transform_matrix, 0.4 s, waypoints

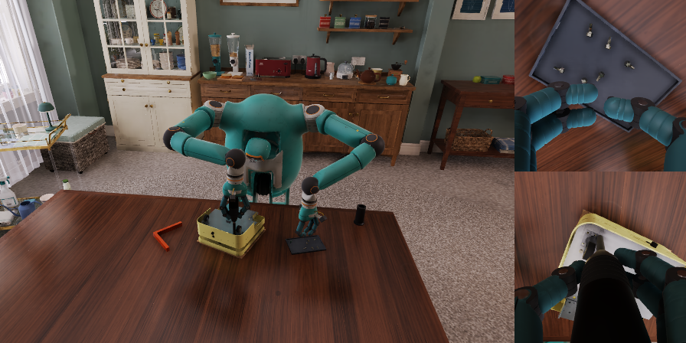R 489 -71 186, 0 -3 -100, 9 -100 3, 22, tips 0 -19 146, 12 20 146, -12 19 147. L 404 212 45, 0 0 -100, 75 -66 0, 5, tips 0 12 129, 12 -10 131, -12 -11 130. Base. Camera 1551 108 922, -89 -8 -46, -9 100 1
right matrix: 0.996 0.088 -0.002 0.489 0.088 -0.996 -0.033 -0.071 -0.005 0.033 -0.999 0.186; gripper: 0.022; thumb: 0.000 -0.019 0.146; index: 0.012 0.020 0.146; middle: -0.012 0.019 0.147
left matrix: 0.658 0.753 0.002 0.404 0.753 -0.658 -0.003 0.212 -0.001 0.004 -1.000 0.045; gripper: 0.005; thumb: 0.000 0.012 0.129; index: 0.012 -0.010 0.131; middle: -0.012 -0.011 0.130
base: 0.000 0.000 0.000

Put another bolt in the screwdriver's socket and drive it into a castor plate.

right matrix: 0.996 0.088 -0.006 0.488 0.087 -0.996 -0.035 -0.072 -0.009 0.035 -0.999 0.181; gripper: 0.008; thumb: 0.000 0.011 0.130; index: 0.012 -0.006 0.134; middle: -0.012 -0.006 0.135
left matrix: 0.658 0.753 0.002 0.405 0.753 -0.658 -0.003 0.212 -0.001 0.004 -1.000 0.045
